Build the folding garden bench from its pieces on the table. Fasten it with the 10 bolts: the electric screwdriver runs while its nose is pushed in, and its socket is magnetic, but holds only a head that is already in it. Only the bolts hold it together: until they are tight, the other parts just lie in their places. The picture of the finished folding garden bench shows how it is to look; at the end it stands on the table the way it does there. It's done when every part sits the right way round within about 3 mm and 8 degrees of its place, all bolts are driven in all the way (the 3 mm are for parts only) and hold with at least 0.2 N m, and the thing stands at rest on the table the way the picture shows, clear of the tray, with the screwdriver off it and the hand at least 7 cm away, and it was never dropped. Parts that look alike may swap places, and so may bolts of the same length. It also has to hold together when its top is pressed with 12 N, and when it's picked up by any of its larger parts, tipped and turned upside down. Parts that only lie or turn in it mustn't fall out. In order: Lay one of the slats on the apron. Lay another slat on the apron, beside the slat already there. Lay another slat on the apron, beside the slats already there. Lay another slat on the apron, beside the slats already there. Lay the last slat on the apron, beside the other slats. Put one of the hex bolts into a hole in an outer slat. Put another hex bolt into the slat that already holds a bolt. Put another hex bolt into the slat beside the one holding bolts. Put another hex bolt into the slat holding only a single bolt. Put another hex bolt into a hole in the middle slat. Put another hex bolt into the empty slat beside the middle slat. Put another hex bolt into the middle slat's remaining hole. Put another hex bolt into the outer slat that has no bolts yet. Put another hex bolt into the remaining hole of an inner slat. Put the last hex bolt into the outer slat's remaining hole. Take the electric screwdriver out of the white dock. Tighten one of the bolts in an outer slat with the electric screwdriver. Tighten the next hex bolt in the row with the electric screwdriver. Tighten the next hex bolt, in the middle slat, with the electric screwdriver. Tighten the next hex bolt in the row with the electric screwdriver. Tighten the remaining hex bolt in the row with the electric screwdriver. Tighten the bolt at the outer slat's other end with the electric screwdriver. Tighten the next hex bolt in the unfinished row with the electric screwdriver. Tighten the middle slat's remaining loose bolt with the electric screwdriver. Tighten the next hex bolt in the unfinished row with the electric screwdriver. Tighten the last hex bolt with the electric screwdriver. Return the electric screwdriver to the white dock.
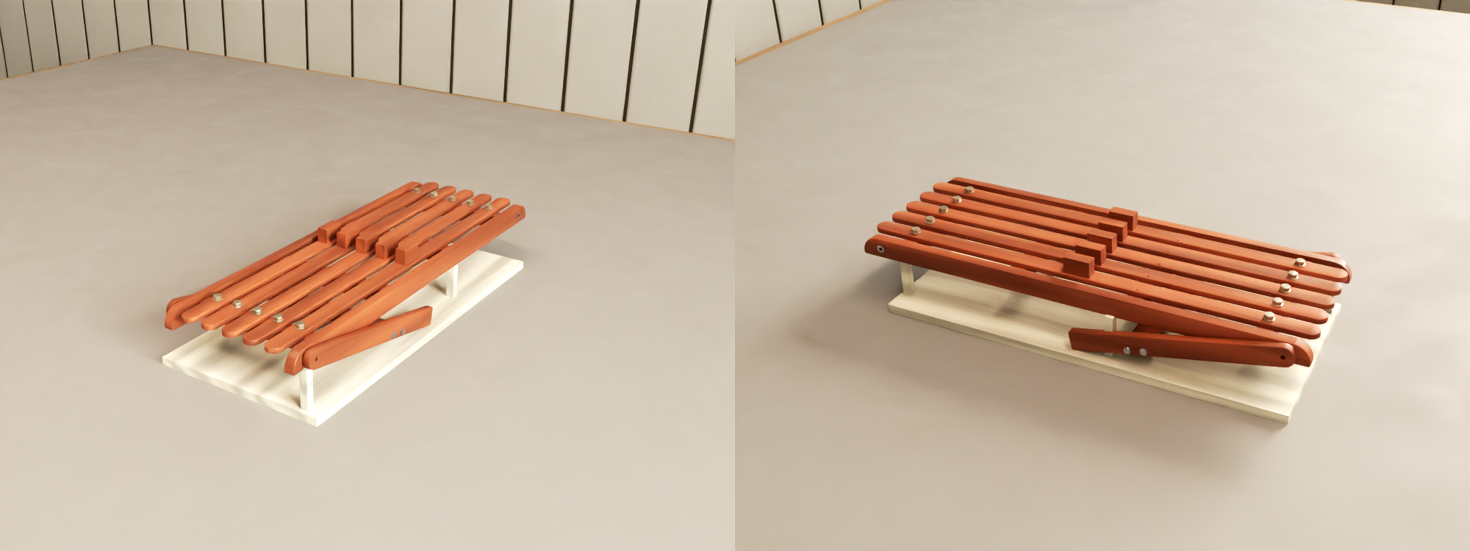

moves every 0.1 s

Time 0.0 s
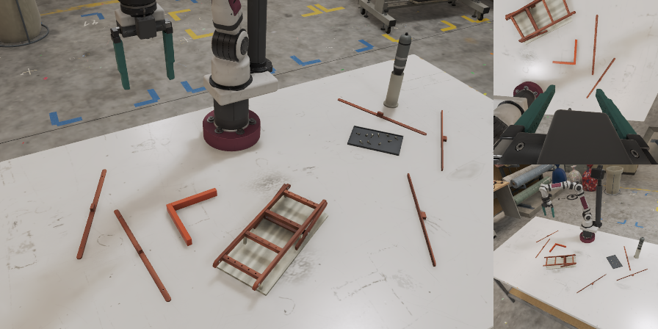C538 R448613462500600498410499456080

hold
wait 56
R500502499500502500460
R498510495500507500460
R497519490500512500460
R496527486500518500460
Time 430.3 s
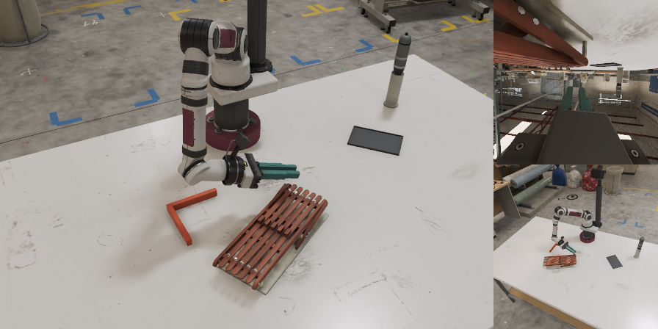C538 R528676475590530531470493595011

R517471535500475509540
R516474535500474509540
R515477534499474510540
R514479533497475510537
R513480532496475510500
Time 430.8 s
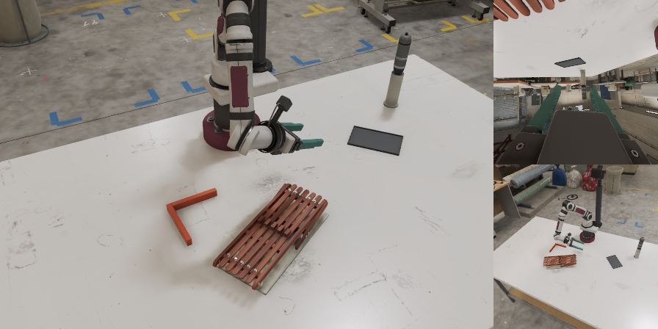C538 R537663492560546565433485573064

R511481532495475510500
R510483531494476510500
R510485529493476510500
R510486527492476509500
R511487527490476508500
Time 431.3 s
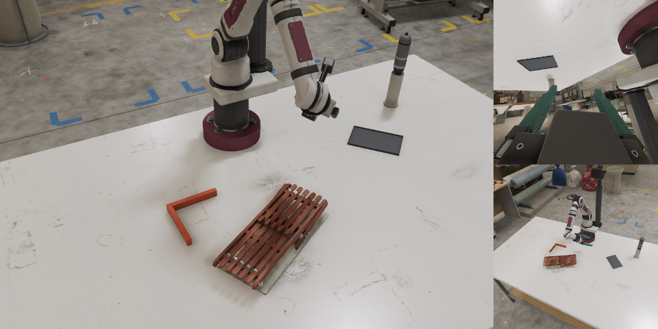C538 R543653507516564575411476539072

R512487526489477508500
R513488525488478507500
R515490524487478505500
R517491524486478504500
R518491523485478502500
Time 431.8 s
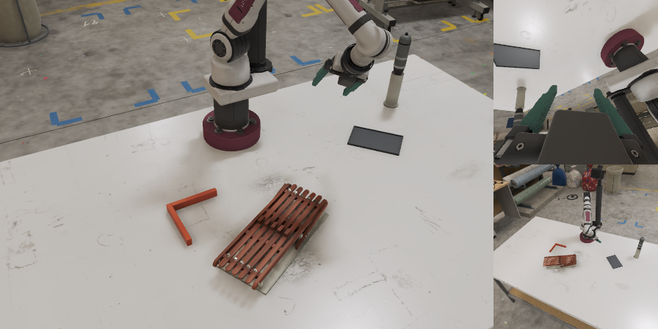C538 R551647519478580556405470506072

R519493523485479500500
R521495524484479499500
R524496525484479497500
R526497527484480495500
R527498529485480493500
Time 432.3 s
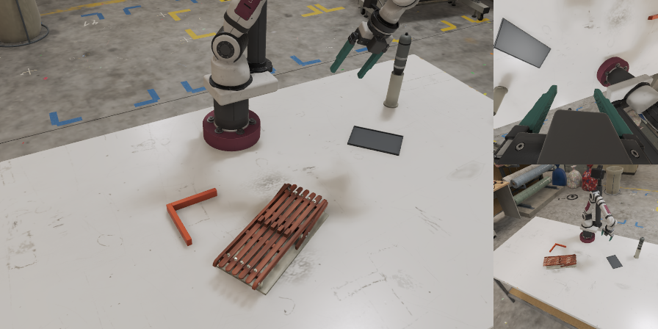C538 R563644532465592516408468478072

R528500530486480492500
R529501532486480490500
R530502536487480488500
R530504540489480486500
R530506543491480485500
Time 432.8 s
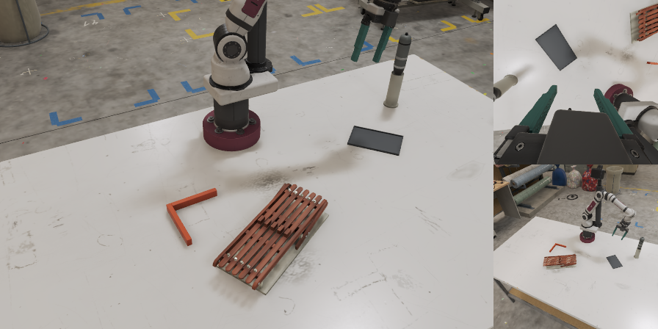C538 R579645550483596480416475451072

R528507544492481485500
R527507546494482484500
R525508548496483484500
R523510549497483484500
R520511549499483485500
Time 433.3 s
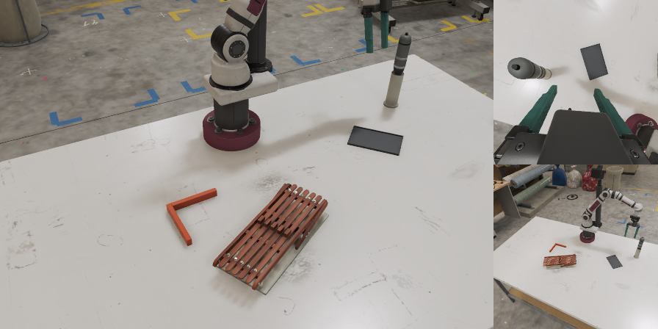C538 R594649574518593467431488428072

R516513546501484486500
R514514539501487487500
R514515528502490490500
R515513515502493494500
R515510502501496497500
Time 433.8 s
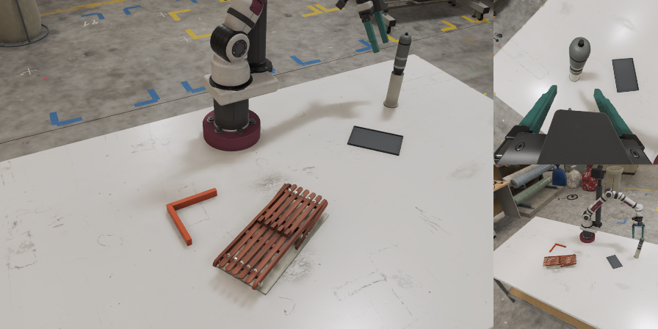C538 R602656592541587474447500415072

R512506496
hold
hold
hold
hold
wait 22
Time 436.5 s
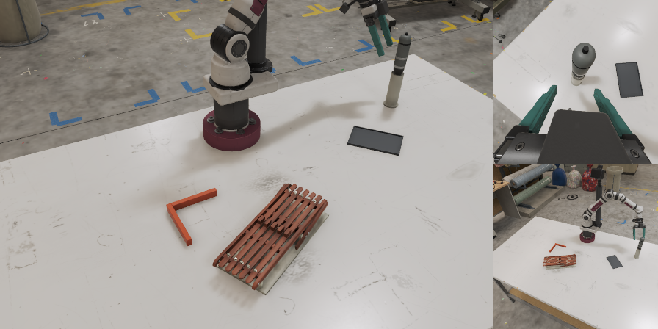C538 R605658590543587475448501414072

R503501498
R507503495
R512505491
R516506488
R517507488
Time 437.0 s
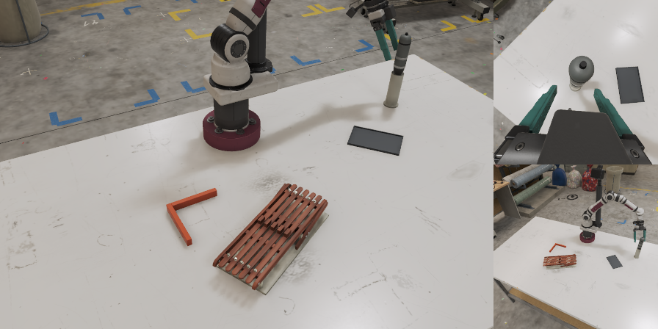C538 R611660586543587475448500414072

R517507488
R515506490
R513506492
R510504493
R507503495
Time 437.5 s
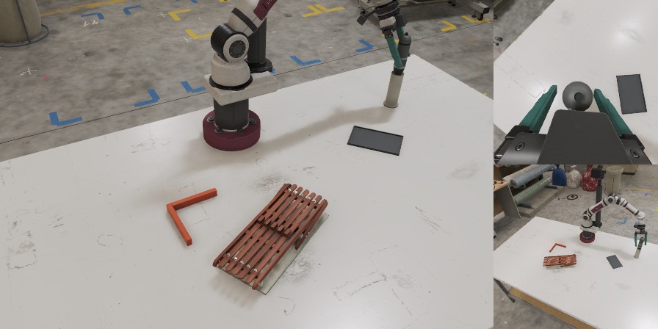C538 R617663581543587475448500414072

R504502497
hold
hold
R500499500500500500460
R500499500500500500460
R500500500500500500460
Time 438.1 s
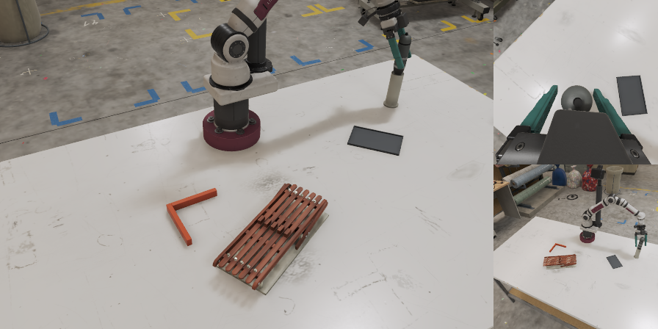C538 R618663580543587475448501414062

R500500500500500500466
hold
hold
hold
hold
R500500500500500500490
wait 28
R500496500
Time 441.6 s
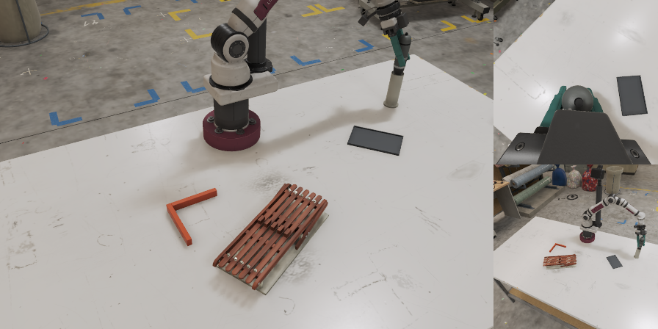C538 R618663581543587475448501414036

R500491499
R500482499
R499475499
R499469500
R500466500
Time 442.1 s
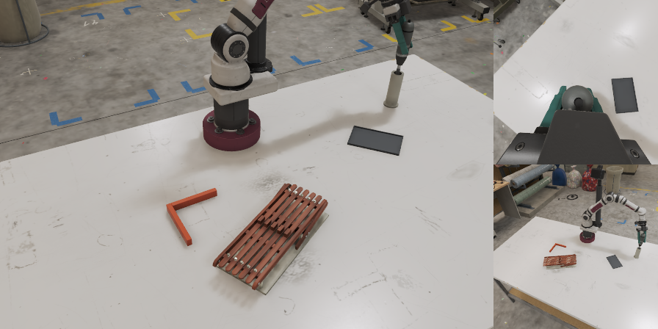C538 R618651580543587475448501414036

R500464500
R500465500
R500468500
R501469500
R501467497
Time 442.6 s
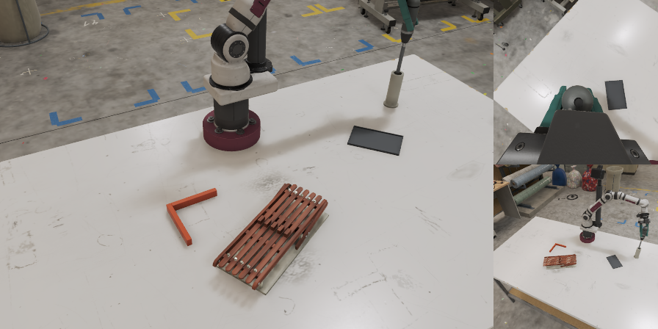C538 R618633580543587475448500414036

R501465492
R501474476
R501487459
R500496450500501500500
R499499449
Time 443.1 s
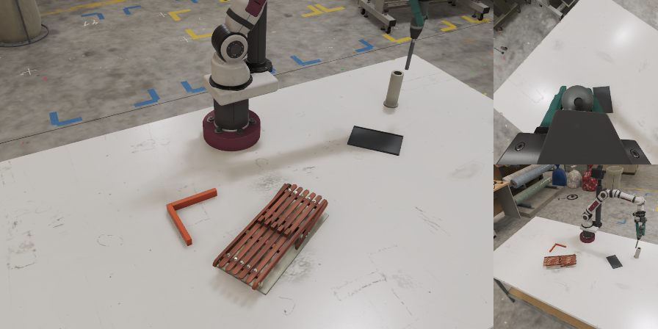C538 R618625561543587475448501415036

R497501449499501500500
R494501449
R490500451
R487500452
R484501452499502501500
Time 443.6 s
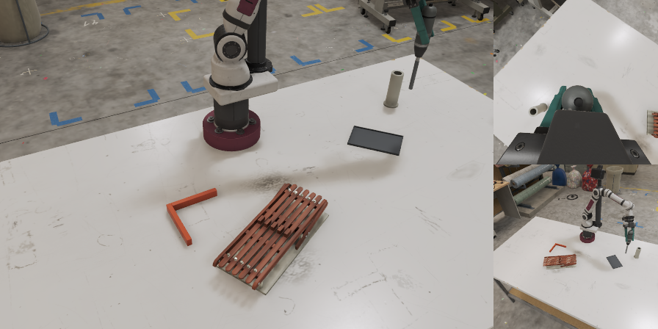C538 R614625537543587475448501415036

R482503451
R480504452
R477505453500501500500
R475505454
R472505455
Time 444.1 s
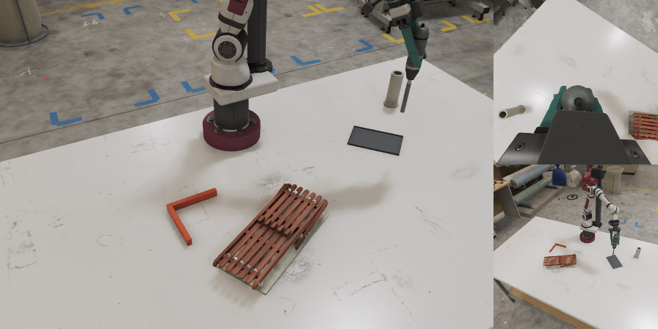C538 R600628509543587474446501416036

R470504458499501501500
R468503460499502501500
R466504461
R465505462
R464506465
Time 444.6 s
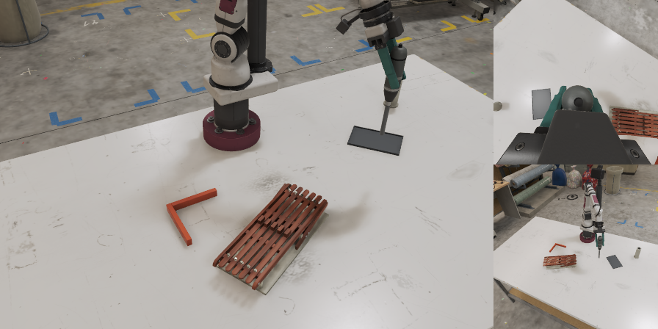C538 R582631488542586473445501416036

R462508467499502501500
R460508469
R460508470
R457508472500501501500
R455508474
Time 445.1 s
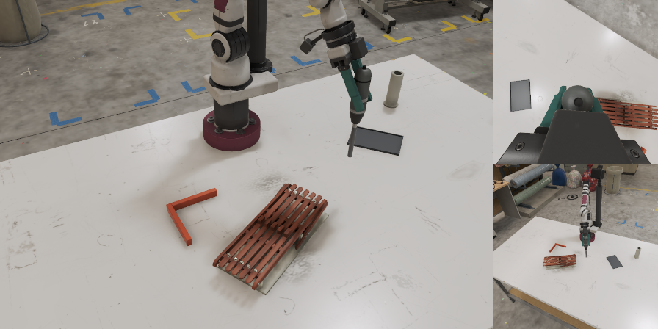C538 R559635473542586472444500417036

R454509477500502501500
R453511479
R455511483
R458511487
R463510491
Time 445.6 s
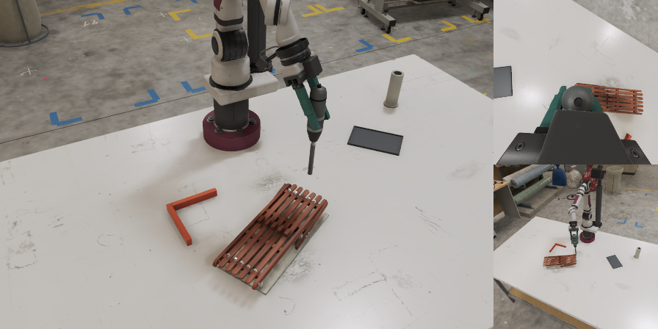C538 R535641464541587471443500418036

R470510494500502501500
R482511497
R491513499
R496509500500500501500
hold
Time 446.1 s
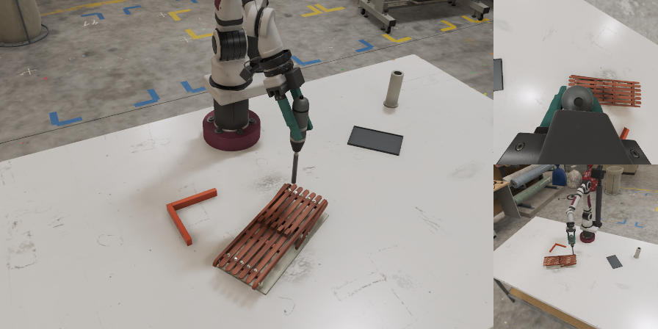C538 R528646463540587471441500419036

R500499500
hold
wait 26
R499500500
R498502500
R497503500
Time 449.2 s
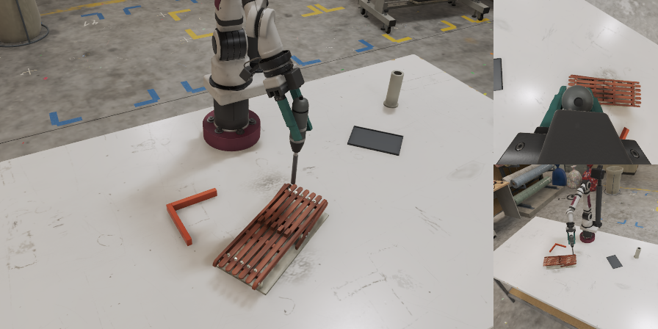C538 R528647463540587471442499419036

R496503500
R496504500
R498504500
R499504500
R499504500
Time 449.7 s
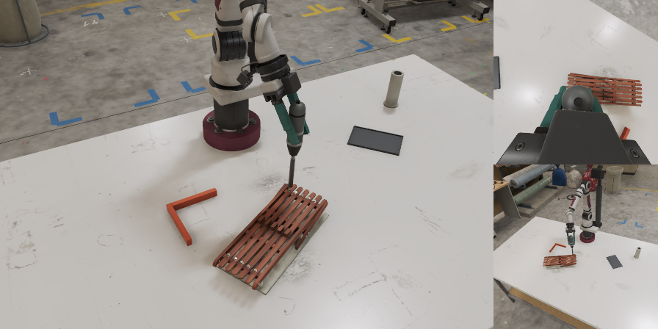C538 R526649463540587471441500419036

R499504500
R499503499
R499502499
R499501500
R500501501
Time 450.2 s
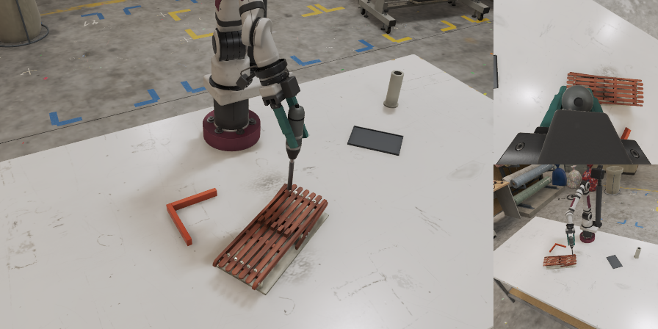C538 R526651462540587471441499419036

R500501501
R500502501
hold
R500502500
R500503500
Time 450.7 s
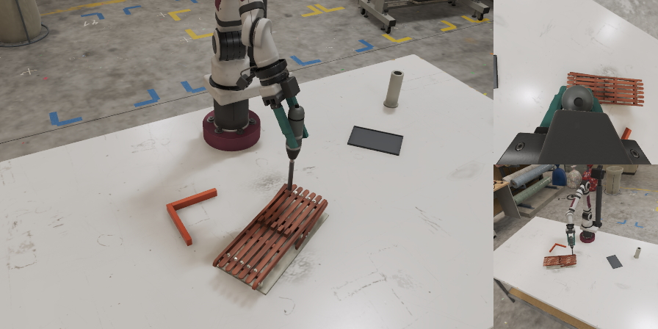C538 R526651463540587471441499419036

hold
R500503500
hold
hold
R500503501
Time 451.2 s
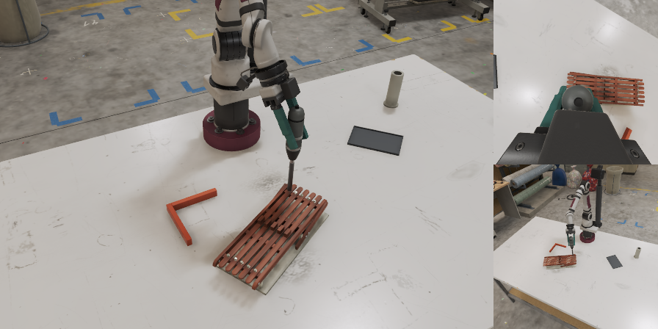C538 R526652463540587471441500419036

hold
hold
R500502500
hold
hold
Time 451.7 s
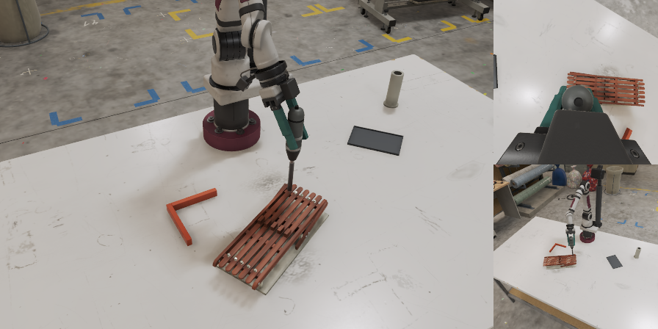C538 R526652463540587471441500419036

R500503500
hold
hold
hold
hold
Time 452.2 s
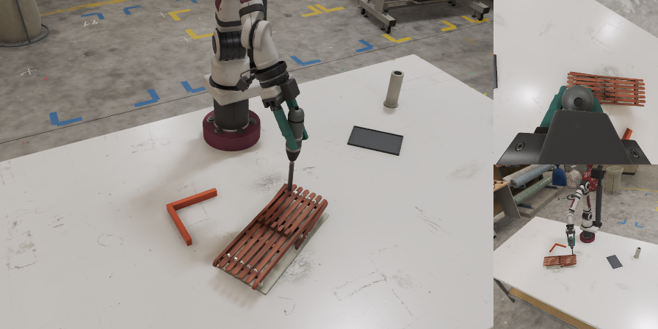C538 R526653463540587471441500419036

R500503501
hold
hold
hold
R499503500
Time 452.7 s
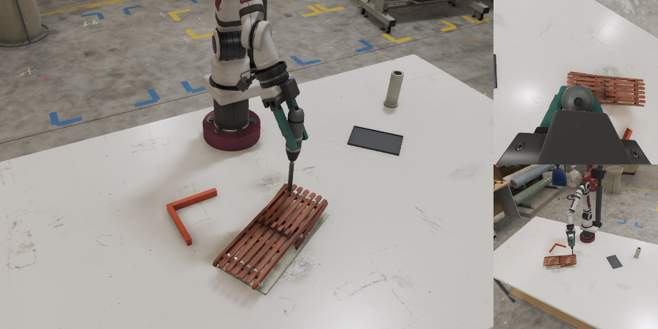C538 R526653463540587470441499419036

hold
R500502500
hold
hold
hold
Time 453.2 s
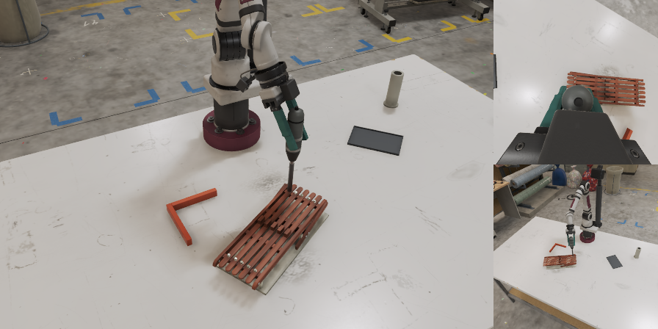C538 R526653463540587471441500419036

R500503500
hold
hold
R500503500
hold
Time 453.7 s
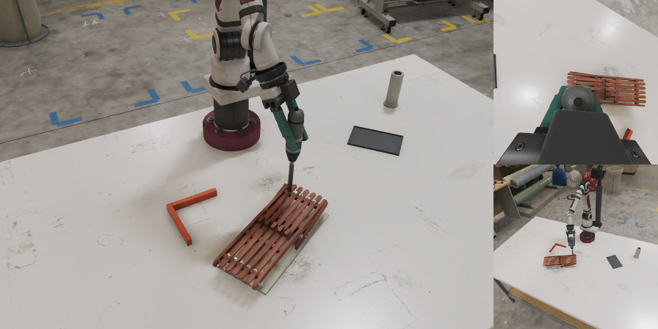C538 R526653463540587471441500419036

hold
hold
R500503501
hold
hold
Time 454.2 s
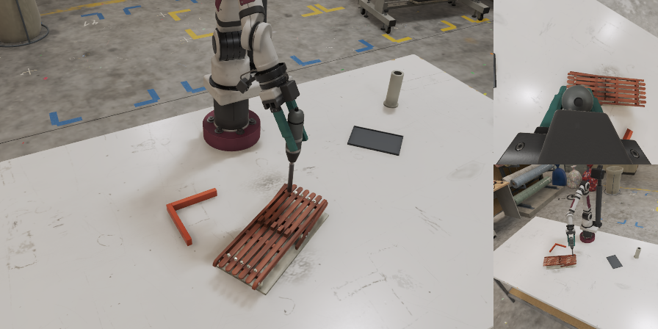C538 R526654463540587471442499418036

hold
R500502500
hold
hold
hold
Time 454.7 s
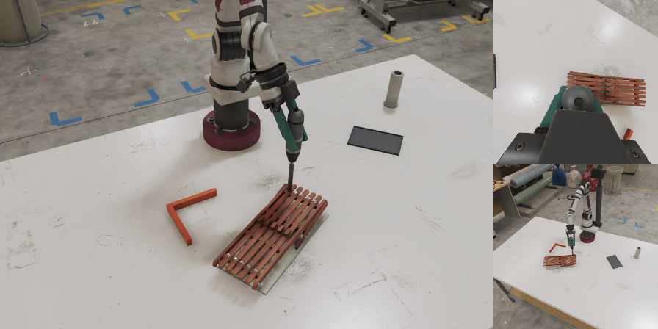C538 R526654463540587471441500419036

hold
hold
hold
hold
R500501500
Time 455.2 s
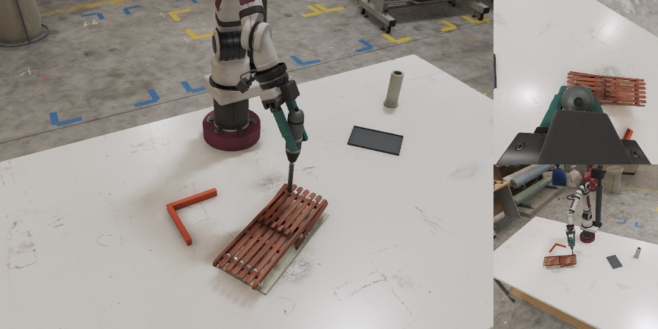C538 R526654463540587471441500419036

R500499501
R500498501
R500499501500500500500
R501499499501500500500
R502499496503500501500
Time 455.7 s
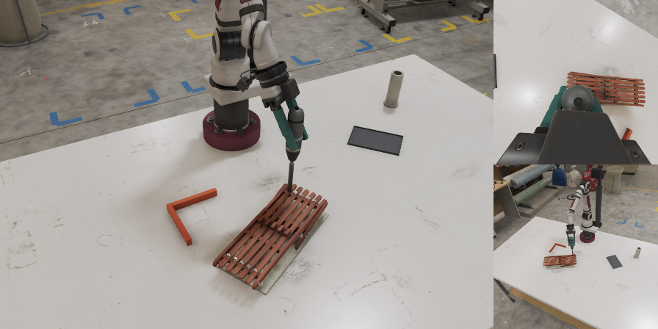C538 R526653463540587471441500419036

R503499494504500502500
R504499493505500502500
R505499491505500502500
R504500490505500503500
R504500490505500503500
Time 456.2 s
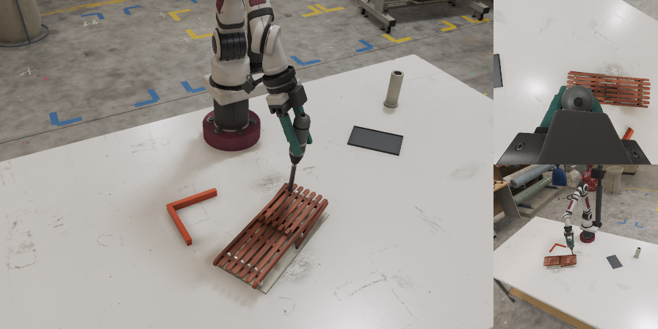C538 R528653459536591481442506419036

R504500489505500503500
R505502489506500503500
R506503489505500503500
R506503489505500503500
R506503489505501502500
